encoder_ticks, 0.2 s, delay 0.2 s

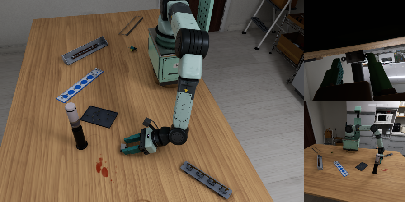R joints -83 79 -8 80 -69 61 -26, 301 424 24, 86 -24 -45, 26 97 -1, 43. Camera 345 1025 859, -17 -70 -70, -98 22 2
1099,2952,1955,2956,1259,2739,1758,43

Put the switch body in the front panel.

1105,2958,1953,2951,1255,2732,1758,43
